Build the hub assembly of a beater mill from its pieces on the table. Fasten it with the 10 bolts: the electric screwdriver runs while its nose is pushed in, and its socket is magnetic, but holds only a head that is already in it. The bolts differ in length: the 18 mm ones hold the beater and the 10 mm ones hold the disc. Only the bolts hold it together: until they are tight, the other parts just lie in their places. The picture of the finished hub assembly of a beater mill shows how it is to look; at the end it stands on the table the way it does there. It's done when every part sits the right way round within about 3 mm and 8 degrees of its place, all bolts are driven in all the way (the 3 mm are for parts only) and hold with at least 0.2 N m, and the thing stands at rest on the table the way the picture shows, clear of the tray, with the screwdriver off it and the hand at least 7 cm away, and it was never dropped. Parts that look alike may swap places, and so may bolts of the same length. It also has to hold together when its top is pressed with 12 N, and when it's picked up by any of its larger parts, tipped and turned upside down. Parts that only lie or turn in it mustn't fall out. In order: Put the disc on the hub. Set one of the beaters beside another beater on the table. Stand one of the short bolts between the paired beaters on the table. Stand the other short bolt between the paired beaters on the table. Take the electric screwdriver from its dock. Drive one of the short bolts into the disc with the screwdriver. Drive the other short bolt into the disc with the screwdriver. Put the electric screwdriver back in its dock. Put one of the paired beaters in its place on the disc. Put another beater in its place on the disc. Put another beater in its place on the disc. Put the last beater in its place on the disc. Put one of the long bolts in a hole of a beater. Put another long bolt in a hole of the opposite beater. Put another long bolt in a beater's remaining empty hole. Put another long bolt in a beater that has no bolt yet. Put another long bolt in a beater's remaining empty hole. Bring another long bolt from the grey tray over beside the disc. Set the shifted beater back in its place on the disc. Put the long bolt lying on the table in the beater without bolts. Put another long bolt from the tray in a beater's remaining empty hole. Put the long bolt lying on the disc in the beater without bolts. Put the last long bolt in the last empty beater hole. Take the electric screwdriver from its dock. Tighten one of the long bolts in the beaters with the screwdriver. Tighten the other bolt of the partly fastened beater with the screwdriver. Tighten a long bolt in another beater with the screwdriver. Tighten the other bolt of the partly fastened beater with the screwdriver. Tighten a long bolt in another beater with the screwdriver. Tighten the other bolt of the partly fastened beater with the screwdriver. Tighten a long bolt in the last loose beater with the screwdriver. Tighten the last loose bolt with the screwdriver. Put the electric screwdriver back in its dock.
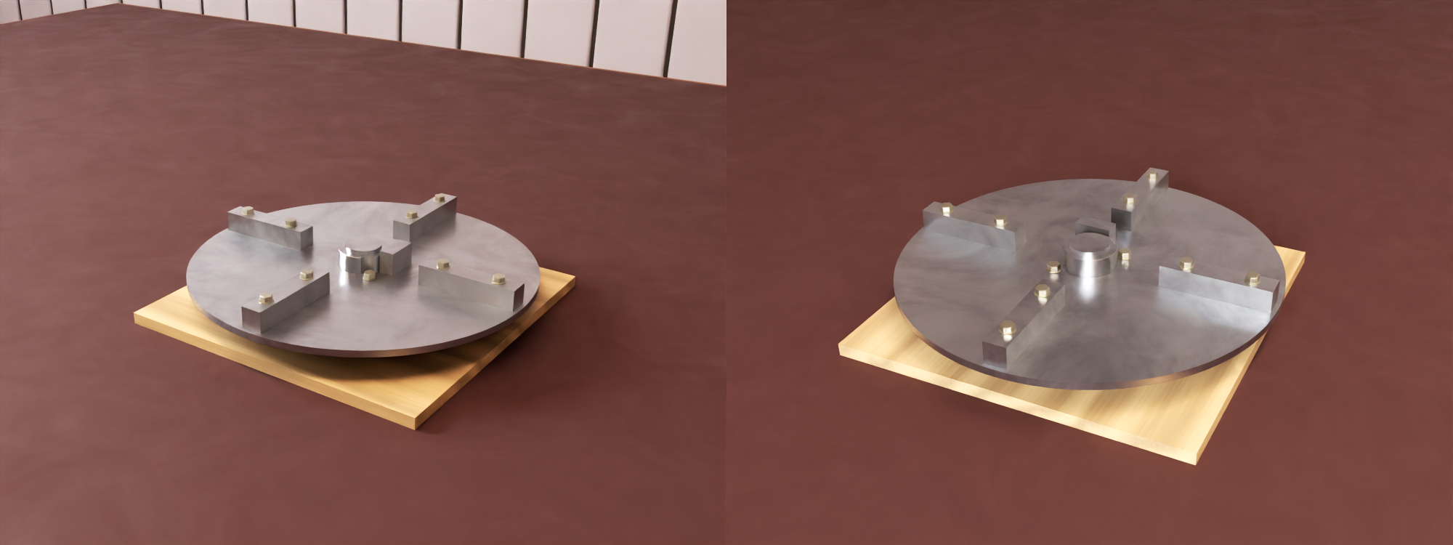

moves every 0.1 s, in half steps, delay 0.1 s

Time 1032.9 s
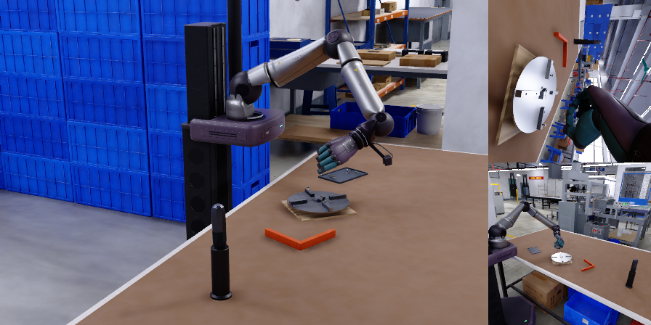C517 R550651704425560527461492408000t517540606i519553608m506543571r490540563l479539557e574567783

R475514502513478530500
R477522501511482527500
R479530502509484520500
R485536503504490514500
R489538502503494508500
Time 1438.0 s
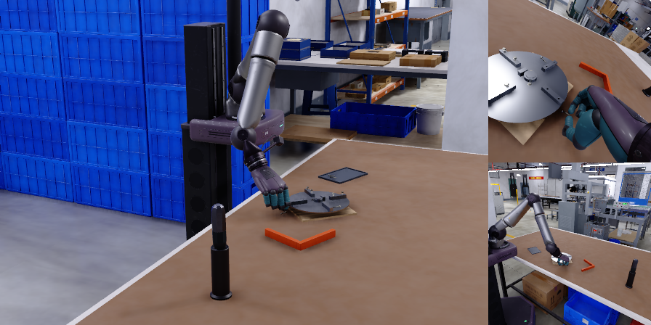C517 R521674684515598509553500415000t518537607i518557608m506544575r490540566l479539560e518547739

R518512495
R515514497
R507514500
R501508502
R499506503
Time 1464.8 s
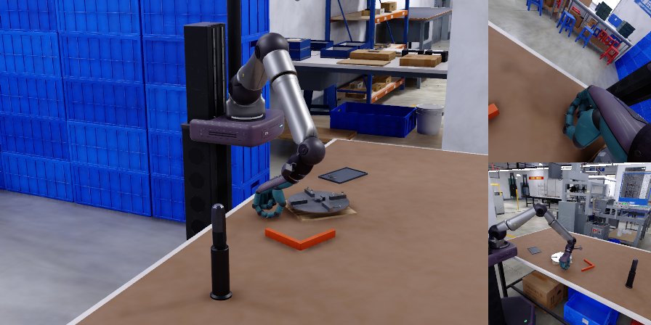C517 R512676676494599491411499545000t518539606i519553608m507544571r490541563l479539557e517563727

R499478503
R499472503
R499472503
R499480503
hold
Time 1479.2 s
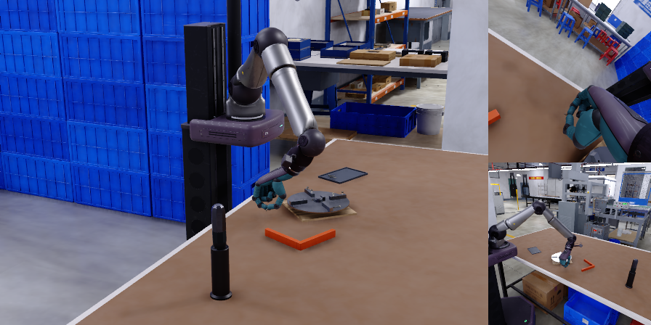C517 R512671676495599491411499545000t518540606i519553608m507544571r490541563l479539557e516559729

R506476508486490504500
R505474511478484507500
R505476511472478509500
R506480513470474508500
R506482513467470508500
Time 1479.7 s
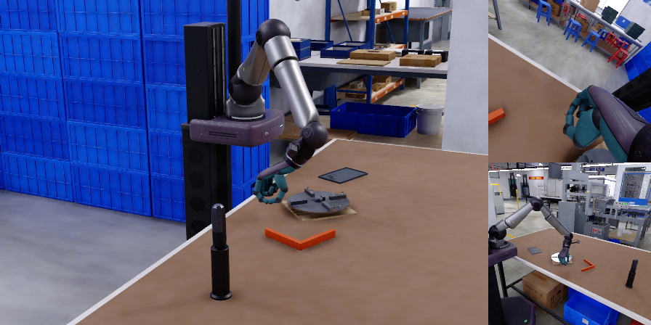C517 R513666676492597479407501537000t518540606i519553608m507544571r490541563l479539557e519553735

R505484511468468507500
R503486512470468506500
R502488511473466506500
R502488511474466505500
R502490511478466503500
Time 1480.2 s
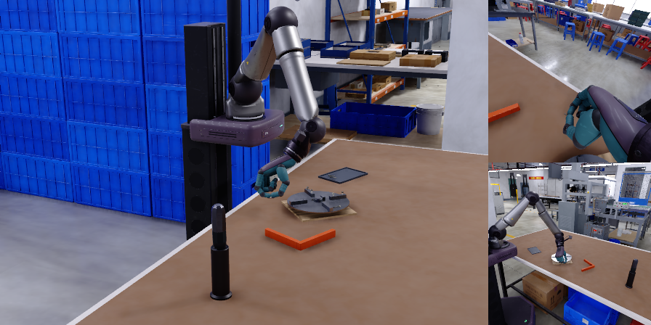C517 R514663678496589455401502513000t518540606i519553608m507544571r490541563l479539557e525545744

R504490509482468502500
R503492508485470503500
R502492506487472502500
R502494506488472501500
R502492506490474499500
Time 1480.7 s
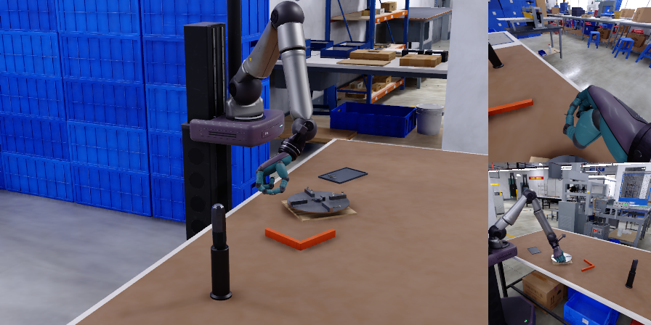C517 R515661679506582443401499488000t518540606i519553608m507544571r490541563l479539557e530542751

R501494504491476501500
R501494504493476500500
R501496504494476502500
R501494504496476501500
R501494504496478501500
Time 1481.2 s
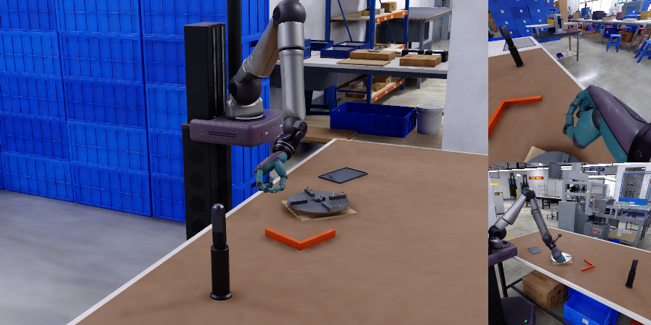C517 R516660679517579441405498469000t518540606i519553608m507544571r490541563l479539557e531540753

R498494504497476499500
R499494503497476499500
R501494504498476501500
R501492504498476501500
R501492504501474502500
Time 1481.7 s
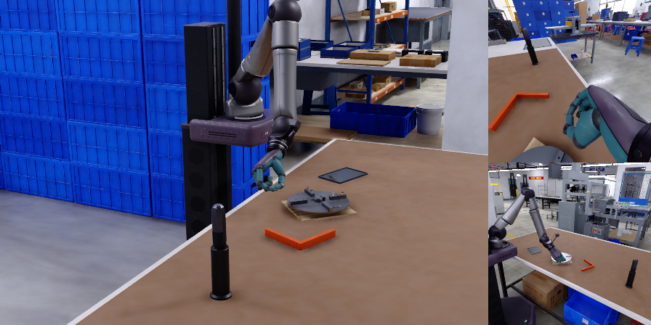C517 R517658680528577443412496453000t518540606i519553608m507544571r490541563l479539557e527539753

R499492503501472502500
R499494503504472502500
R501492502504470502500
R502492503507470503500
R502492503508468504500
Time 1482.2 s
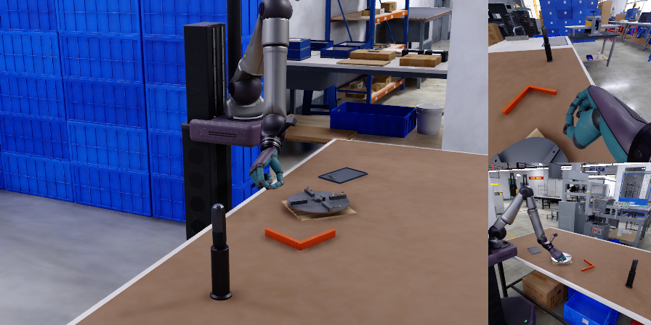C517 R518657681537579451424496435000t518540606i519553608m507544571r490541563l479539557e520536752

R501492502509468506500
R503492501512468507500
R506490501514466507500
R506490501516466509500
R507490500518466512500
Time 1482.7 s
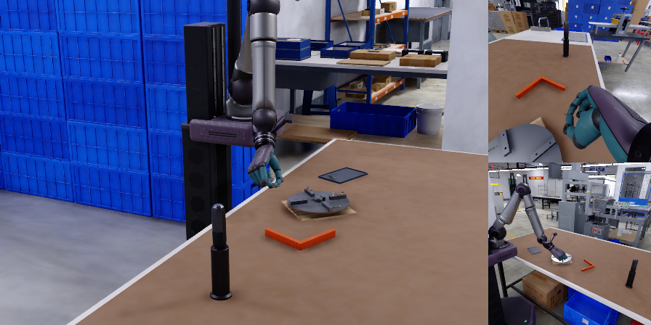C517 R519656681544584468442499418000t518540606i519553608m507544571r490541563l479539557e510533753

R507490500519466514500
R508492502523468516500
R507492500524470518500
R507490500523472520500
R508490502524474522500
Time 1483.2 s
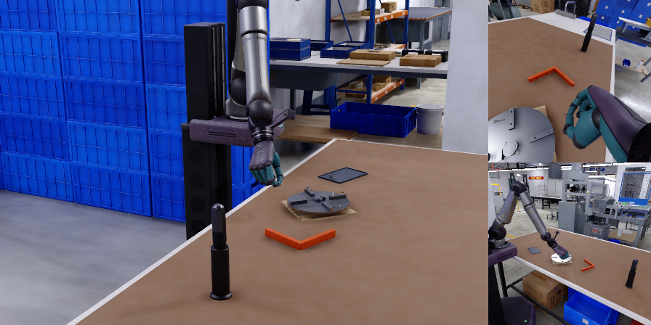C517 R521655682539592493464508407000t518540606i519553608m507544571r490541563l479539557e502530756

R508492502524476522500
R511492502524478525500
R510494501525480527500
R513494501526482531500
R511496502524484532500
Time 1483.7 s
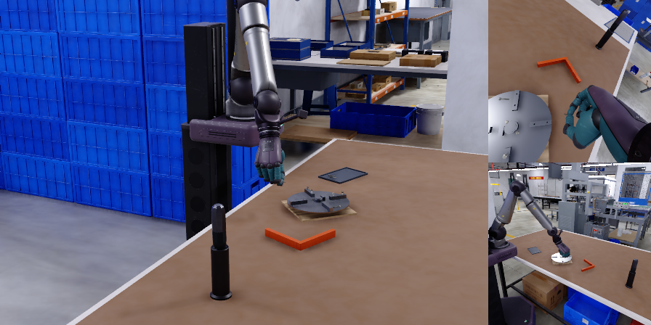C517 R522653683521596516479521404000t518540606i519552608m507544571r490541563l479539557e503530757

R512496504523486535500
R512496504522488536500e544518483
R514496503523490538500
R511498502521492539500
R511498502518494541500
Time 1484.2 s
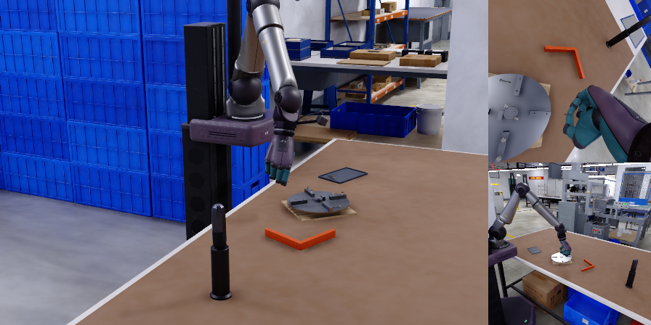C517 R524653684493593535482533407000t518540606i519552608m507544571r490541563l479539557e512533753

R511500505515496540500
R512500507513498542500
R511502505512500543500
R511502505509502542500
R509502503507502543500
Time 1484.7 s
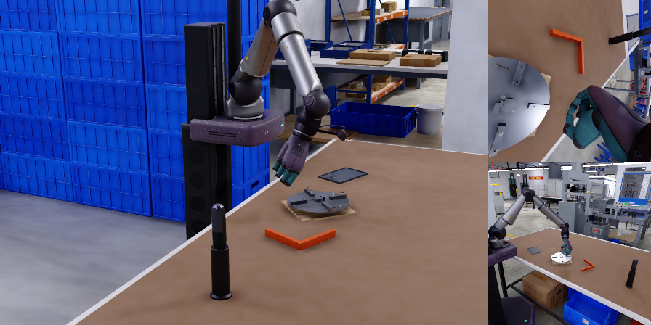C517 R525652685464582545473537411000t518540606i519552608m507544571r490541563l479539557e525540749

R511504505506504544500
R511504505503504544500
R509504506500504543500
R509504506498504544500
R506506506496506544500
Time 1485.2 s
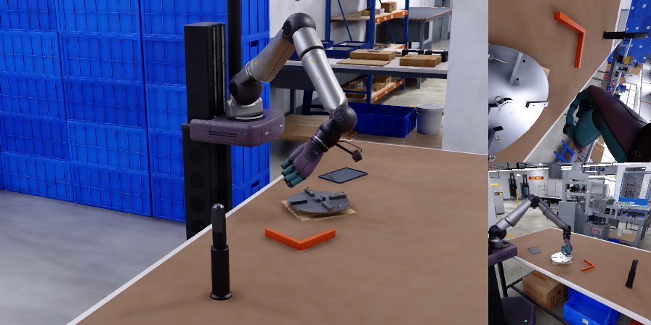C517 R527653686441564549459529414000t518540606i519552608m507544571r490541563l479539557e540552747

R508508504495506542500
R506510506493506541500
R506516506493506536500e541570489
R506524506494506531500
R502530503496504519500
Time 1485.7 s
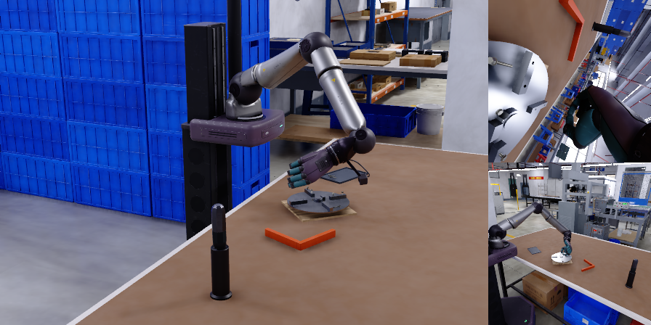C517 R528654687426545550448511415000t518540606i519552608m507544571r490541563l479539557e552566746

R501532504
R499530503
R499528503
R498522501
R498514501
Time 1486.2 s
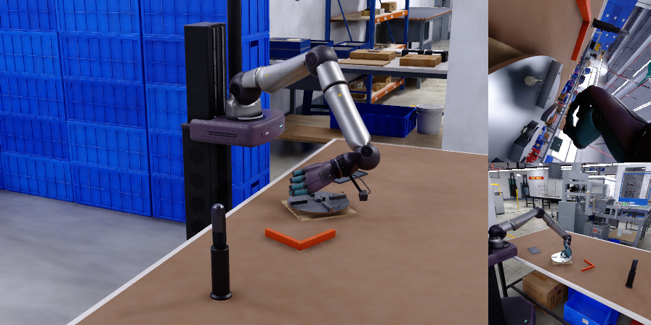C517 R529660688423539551446505416000t518540606i519552608m507544571r490541563l479539557e555575744

R498506501
hold
hold
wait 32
Ri500499500
hold
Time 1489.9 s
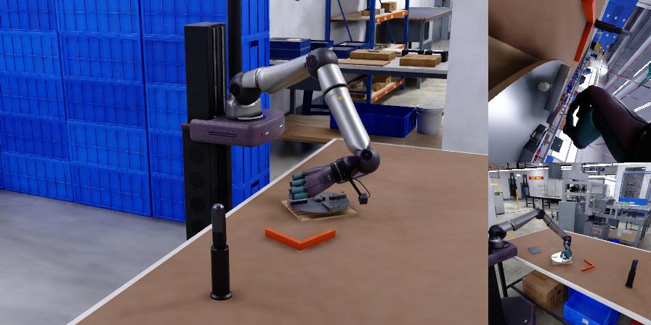C517 R529662687423539551446505416000t518540606i519552608m507544571r490541563l479539557e556577743

hold
hold
hold
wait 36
Ri500499499
Rt500501500
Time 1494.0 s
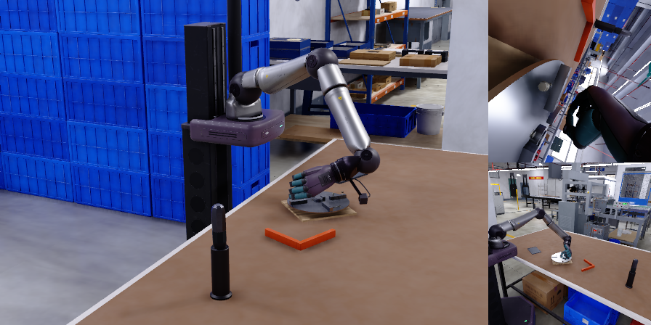C517 R529662687423539551446505416000t517540606i519552608m507544571r490541563l479539557e556577743

hold
hold
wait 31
R498504501
R497510502
R497512502
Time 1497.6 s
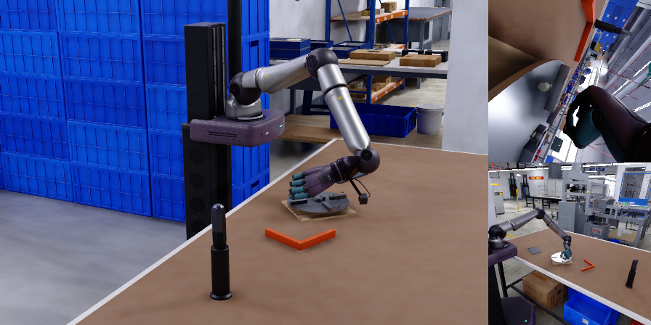C517 R529663687423539551446505416000t517540606i519552608m507544571r490541563l479539557e556577743

R498508501
R500504500
hold
hold
hold
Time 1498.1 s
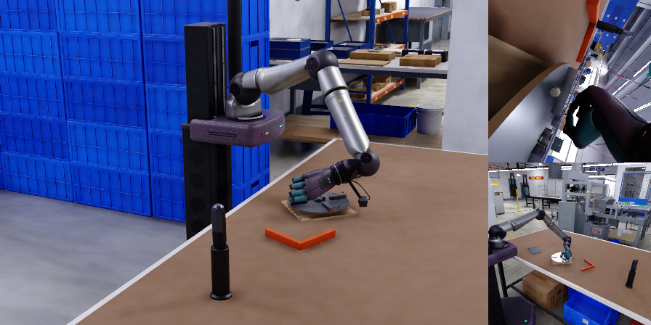C517 R529665687423539551446505416000t517540606i519552608m507544571r490541563l479539557e556578743

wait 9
R498500501
R499506503
R502510503
hold
R504504502
hold
hold
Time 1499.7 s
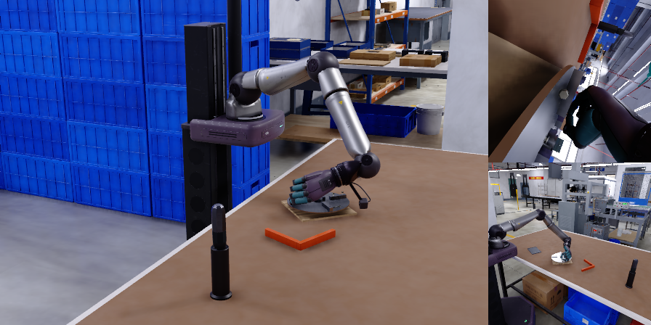C517 R529666688423539551446505416000t517540606i519552608m507544571r490541563l479539557e556579743

hold
hold
hold
hold
hold
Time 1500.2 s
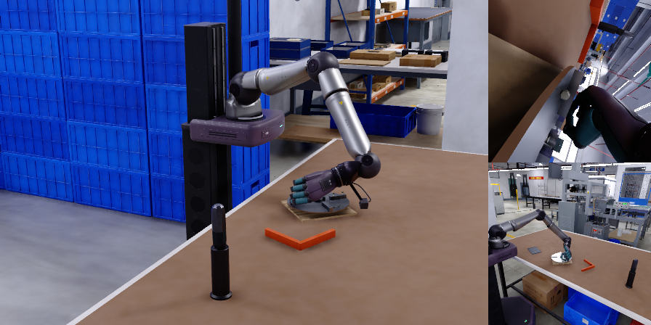C517 R530666688423539551446505416000t517540606i519552608m507544571r490541563l479539557e556580743

hold
hold
hold
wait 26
Rt500501500i500499500
Rt500498500i500502500
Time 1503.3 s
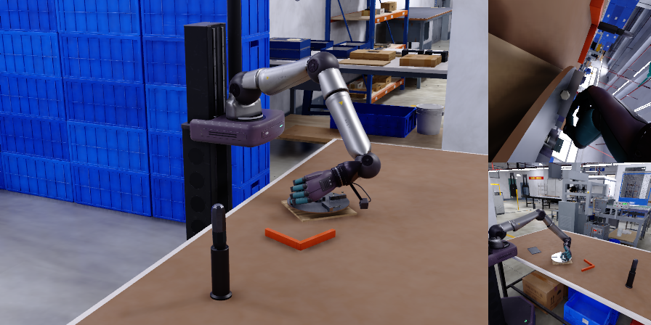C517 R530666688423539551446505416000t517540606i519553608m507544571r490541563l479539557e557579743

Rt500496500i500504500
Rt500493500i499508500m500500501r500500501
Rt500495500m500500502r500499502l500500502
Rm500500503r500499503
Rl500500502
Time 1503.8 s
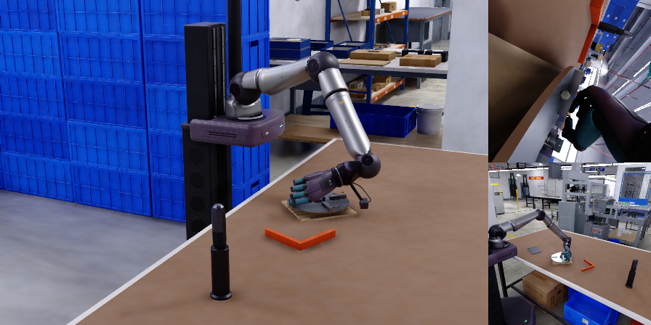C517 R530666688423539551446505416002t517534606i518560608m507544572r491541564l479539558e557579743

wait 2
R500498500
R505494497
R510486493497500495500
R515476490492500488500
R517466489487500480500
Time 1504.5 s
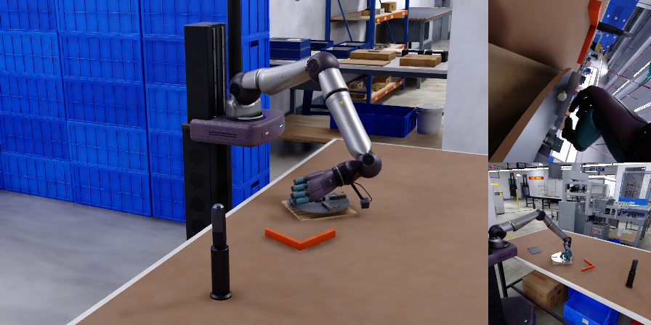C517 R531665687424540551446505416003t517534606i518561608m507544574r491540566l479539559e556579743

R517460489482500473500
R513460491481500472500
R508468494484500477500
R504480499490500485500
R501490502494500492500
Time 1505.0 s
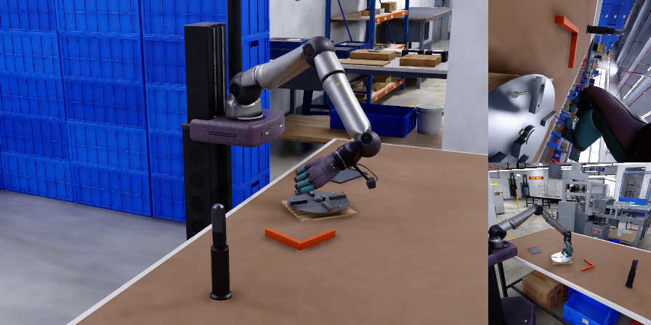C517 R534659684432558545447504415003t517534606i518561608m507544574r491540566l479539559e553567746

hold
hold
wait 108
Rt500498503i499502504
Rt500490511i497513513
Rt500473518i497530517
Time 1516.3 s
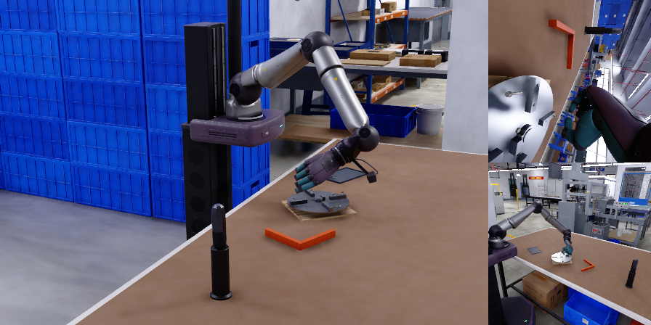C517 R535658684434562544447504415005t517532608i517562611m507544574r491540566l479539559e552564747

Rt500465515i499535511
Rt499469506i501527502
Rt498480499i501516498
Rt498490498
hold
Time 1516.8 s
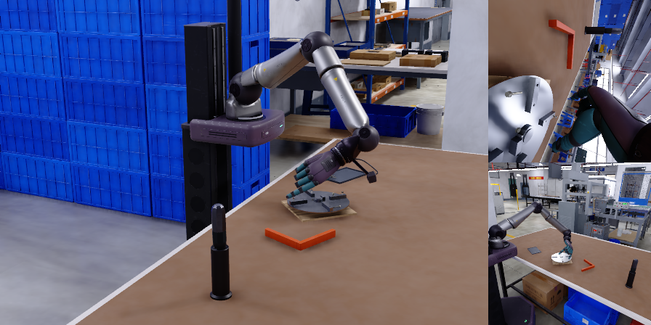C517 R535658684434562544447504415068t516491624i516605624m507544574r491540566l479539559e552564747

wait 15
R498496501
R502492506
R504486517498498497500t500504501i500495501
R511478538494496492500
R518474560490492485500t500510501i500490501e490432550
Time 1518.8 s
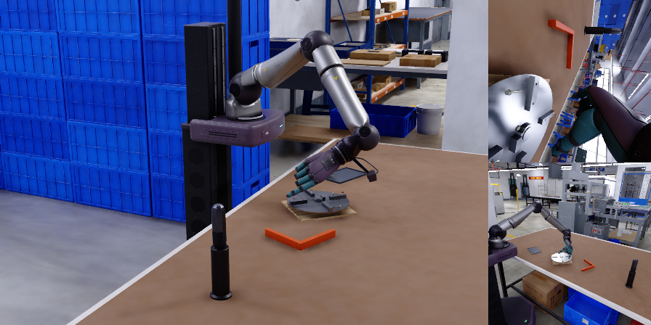C517 R535657685435562543448504415070t515489623i516605624m507544574r491540566l479539559e552563748

R527476583487488480500t500513501i500487501
R530482598484486477500t500512500i500486501
R533488610482484473500t499510500i499487500
R534492615483484471500t499510500i499489500
R535496616484484470500t500511500i500489500e468432584
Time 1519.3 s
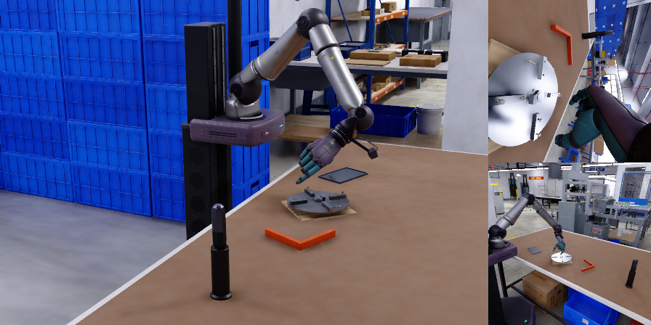C517 R541653702441575531456502410044t515506625i515585626m507544574r491540566l479539559e550546763

R535500614484486470500t500510500i500488500
R534504612484486470500t500509500i500489500
R533506610486486468500t500509500i500489500
R531510611486484468500t500510500i500494500
R531514611489484469500t500512500i500493500
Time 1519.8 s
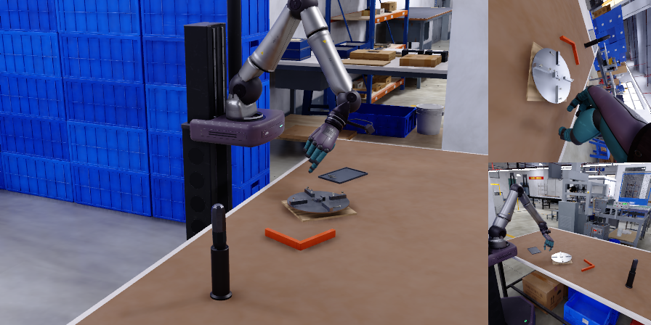C517 R550654727459590514468499405020t515520625i515568626m507544574r491540566l479539559e543533782

R533516610489484469500t500512500i500493500
R534518608490486468500t500505500i501493500e484484554
R530522603490486468500t500505499
R526526596492488470500t501509497i502490497
R524526585494490473500t500503500i500499500
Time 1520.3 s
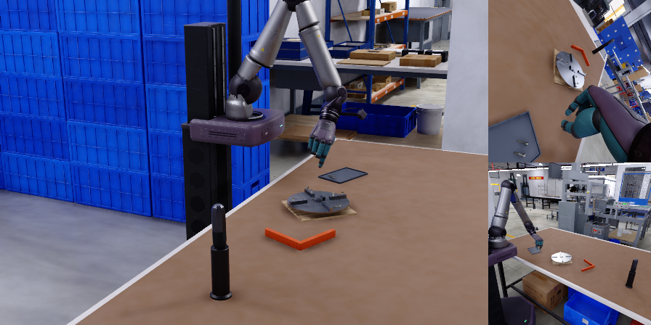C517 R559658751481598501479497402002t515533625i516558626m507544574r491540566l479539559e539528796

R521524575494490477500
R517522558495492482500i499504501
R512520543498494487500t500499500
R507520529499498491500
R505520518
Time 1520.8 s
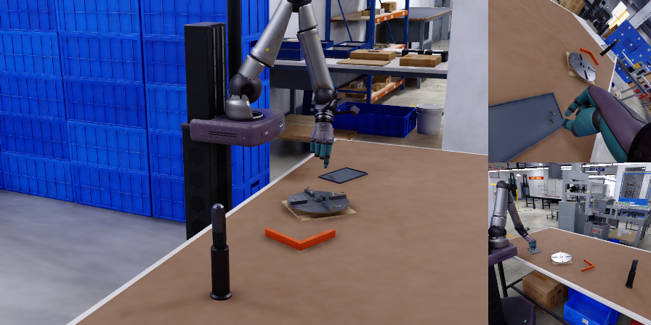C517 R564664767497600495486495401000t515536625i516557625m507544574r491540566l479539559e542530807

R502516511
R502510506
R499504503502498499500
hold
hold
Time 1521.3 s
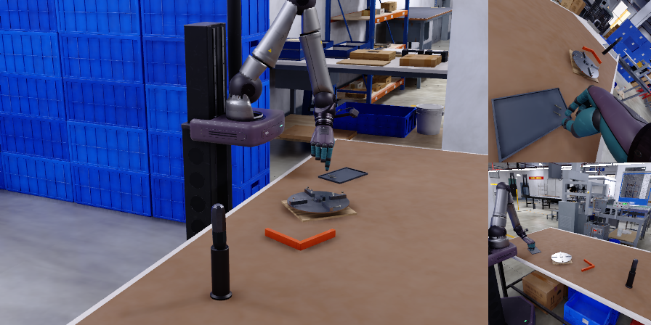C517 R565667770499600495486495401000t515536624i516557625m507544574r491540566l479539559e545532809

hold
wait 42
Rt500503500i500497500
Rt500505500i501495500
Ri501495500
Rt500505500i501496500
